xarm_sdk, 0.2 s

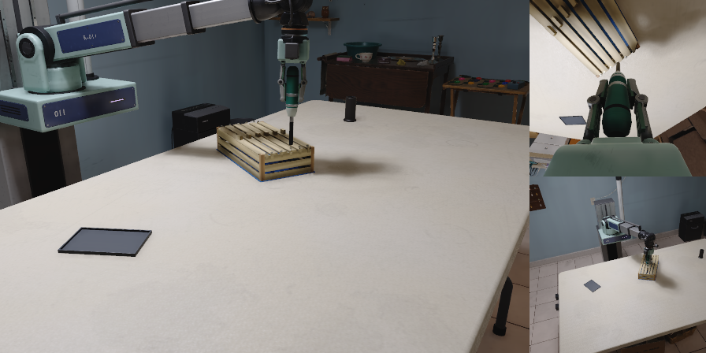R 767 174 209, 1 -7 -100, 90 43 -1, 30. Base. Camera 1405 -873 449, -53 77 -35, 82 57 -1
arm.set_servo_cartesian([767.0, 173.8, 209.0, -179.2, 3.8, 115.4])
arm.set_gripper_position(265)
base.move(0.0, 0.0, 0.0)

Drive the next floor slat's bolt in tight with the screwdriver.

arm.set_servo_cartesian([767.1, 173.9, 206.5, -179.0, 3.5, 115.3])
arm.set_gripper_position(4)
